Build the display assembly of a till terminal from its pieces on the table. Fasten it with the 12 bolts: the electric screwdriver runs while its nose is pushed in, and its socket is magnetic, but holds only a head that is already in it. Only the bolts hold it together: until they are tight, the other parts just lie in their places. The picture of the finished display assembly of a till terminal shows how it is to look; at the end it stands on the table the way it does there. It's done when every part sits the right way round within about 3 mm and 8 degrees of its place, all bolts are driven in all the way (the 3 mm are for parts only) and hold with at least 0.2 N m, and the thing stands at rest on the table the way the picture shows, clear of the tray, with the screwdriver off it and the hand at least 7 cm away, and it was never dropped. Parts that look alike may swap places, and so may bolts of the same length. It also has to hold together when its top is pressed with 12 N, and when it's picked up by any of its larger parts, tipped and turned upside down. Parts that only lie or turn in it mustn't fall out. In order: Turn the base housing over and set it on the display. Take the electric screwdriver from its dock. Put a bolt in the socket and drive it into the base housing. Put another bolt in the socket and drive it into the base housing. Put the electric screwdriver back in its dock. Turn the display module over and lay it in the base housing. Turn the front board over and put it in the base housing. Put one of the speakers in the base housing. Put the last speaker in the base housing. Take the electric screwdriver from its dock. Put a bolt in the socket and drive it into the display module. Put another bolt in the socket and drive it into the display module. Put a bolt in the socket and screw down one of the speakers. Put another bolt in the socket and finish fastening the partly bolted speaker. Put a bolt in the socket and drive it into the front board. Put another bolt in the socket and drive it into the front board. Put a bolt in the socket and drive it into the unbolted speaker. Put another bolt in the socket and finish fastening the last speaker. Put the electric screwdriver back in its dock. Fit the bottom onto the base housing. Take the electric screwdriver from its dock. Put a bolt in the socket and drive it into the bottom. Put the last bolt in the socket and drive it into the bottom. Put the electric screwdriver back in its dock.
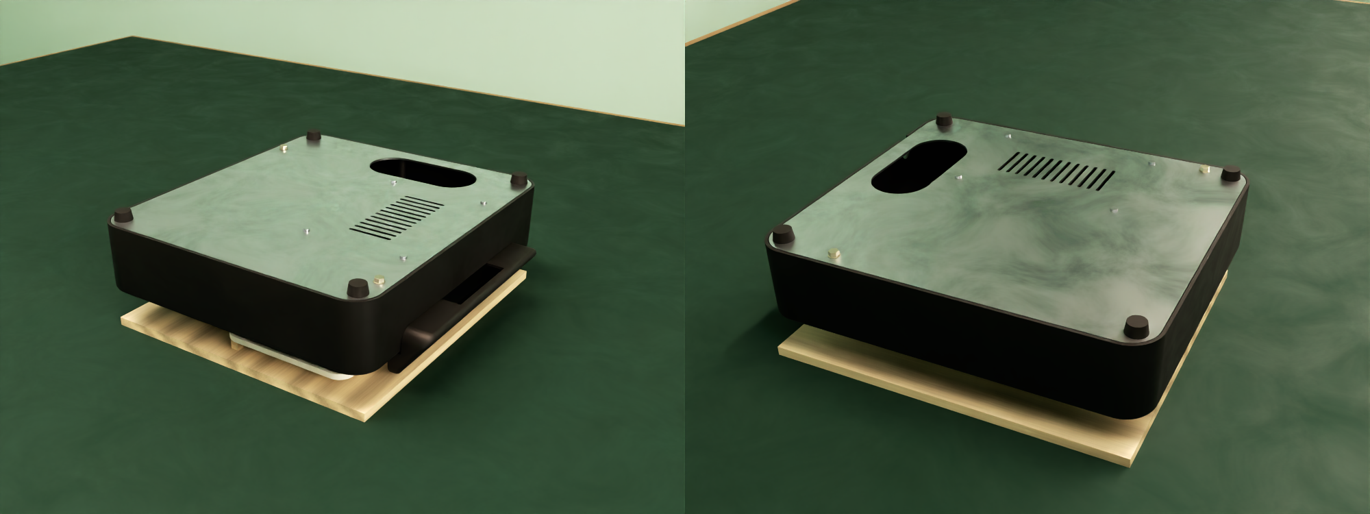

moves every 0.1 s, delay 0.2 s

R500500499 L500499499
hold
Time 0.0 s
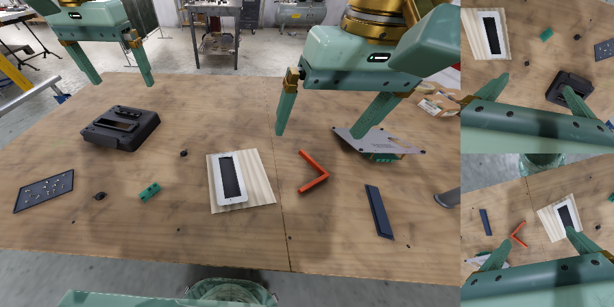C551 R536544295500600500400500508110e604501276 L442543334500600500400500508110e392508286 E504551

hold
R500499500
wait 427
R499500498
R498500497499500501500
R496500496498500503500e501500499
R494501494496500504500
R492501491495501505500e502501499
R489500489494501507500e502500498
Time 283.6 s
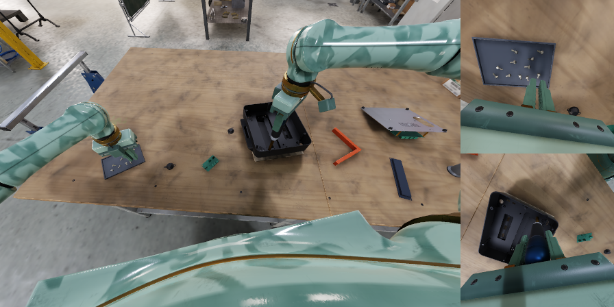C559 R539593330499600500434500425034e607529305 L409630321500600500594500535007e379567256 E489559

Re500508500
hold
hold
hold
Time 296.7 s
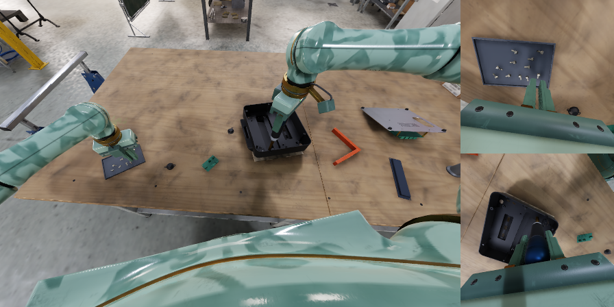C559 R539594330499600501434500425034e608531304 L408631322500600500594500535007e380567256 E489559

R501504499
hold
hold
R500504500
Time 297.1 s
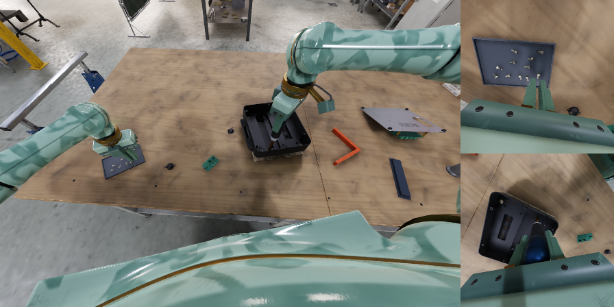C559 R539594330499600501434500425034e608531304 L408631322500600500594500535007e380567256 E489559

hold
hold
R501504499
hold
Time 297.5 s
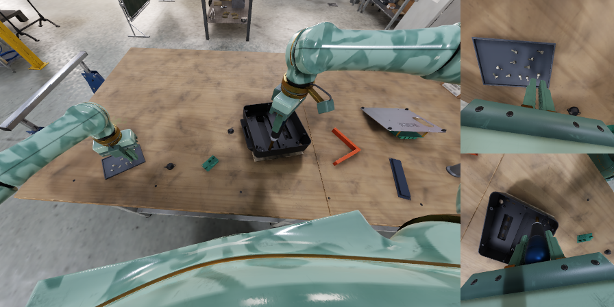C559 R539594330499600501434500425034e607531305 L408631322500600500594500535007e380567256 E489559

hold
hold
R501504500
hold
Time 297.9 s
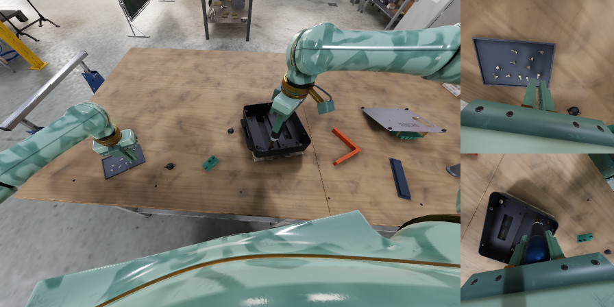C559 R539594330499600501434500425034e608531304 L408631322500600500594500535007e380567256 E489559

hold
R500505499
hold
hold
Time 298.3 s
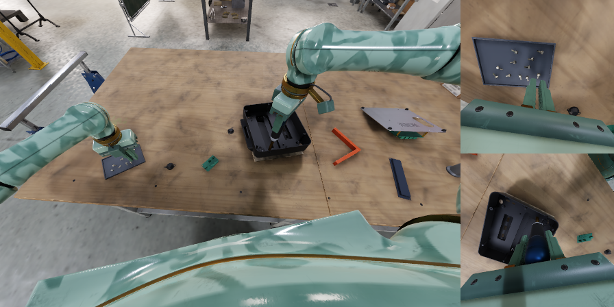C559 R539594330499600501434500425034e608532304 L408631322500600500594500535007e380567256 E489559

R501504500
hold
R501505500
hold
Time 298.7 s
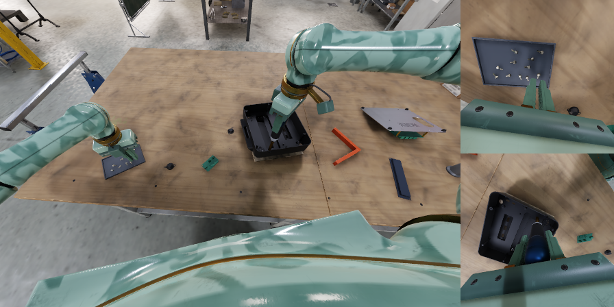C559 R539594330499600501434500425034e608532305 L408631322500600500594500535007e380567256 E489559

hold
hold
hold
hold
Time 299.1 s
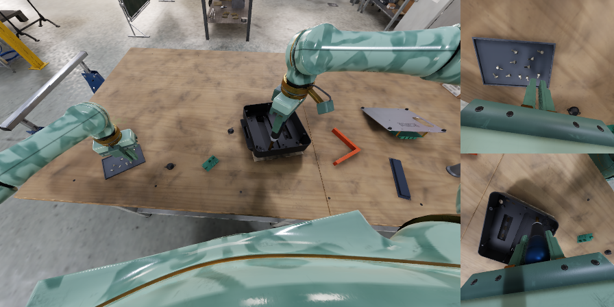C559 R539595330499600501434500425034e608532305 L408631322500600500594500535007e380567256 E489559

R501504499
hold
hold
R501505500
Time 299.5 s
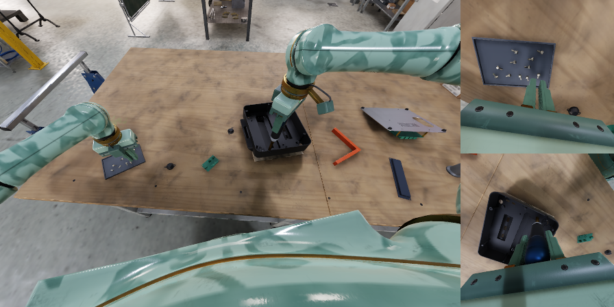C559 R539595330499600501434500425034e608532305 L408631322500600500594500535007e380567256 E489559

hold
hold
hold
hold
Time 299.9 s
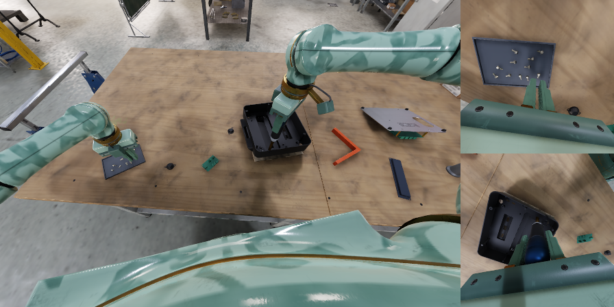C559 R539595330499600501434500425034e608532305 L408630322500600500594500535007e380567256 E489559

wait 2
L500501500
L501503501
L501505501
L501506501
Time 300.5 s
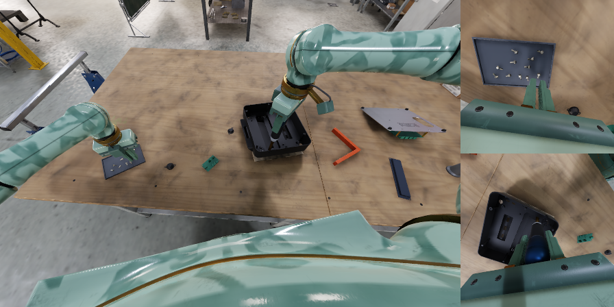C559 R539595330499600501434500425034e608532305 L408631322500600500594500535007e380567256 E489559

L501506500
L501506499
L500506498
L499505499
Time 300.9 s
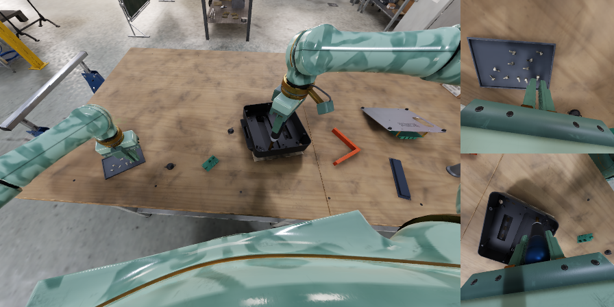C559 R539595330499600501434500425034e608532305 L409633322500600500594500535007e380569256 E489559

L498504500
hold
hold
hold
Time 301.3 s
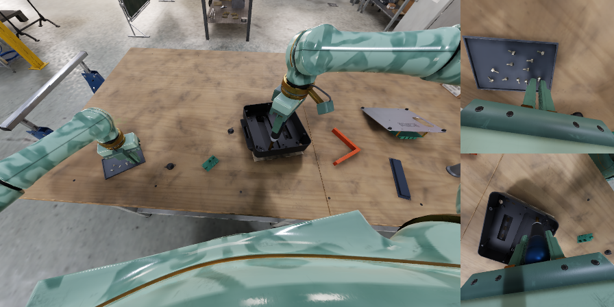C559 R539595330499600501434500425034e608532305 L408635321500600500594500535007e381570256 E489559

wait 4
L500500500500500500497
hold
L501500500500500500504
hold
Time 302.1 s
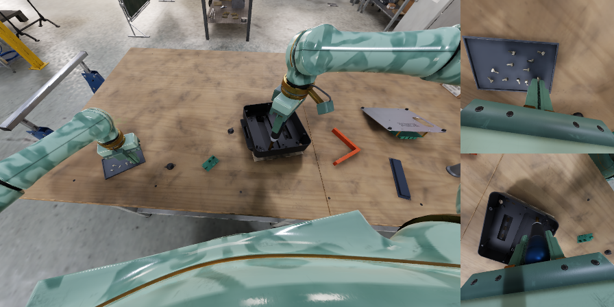C559 R539595330499600501434500425034e608532305 L408635321500600500594500535002e381570256 E489559

hold
hold
hold
hold
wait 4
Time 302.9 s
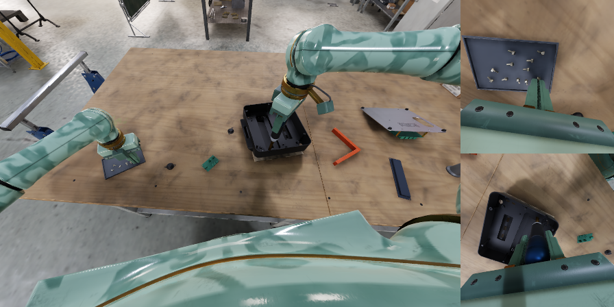C559 R539595330499600501434500425034e608532305 L409635321500600500594500535003e381570256 E489559

hold
hold
hold
hold
L500500500500500500495
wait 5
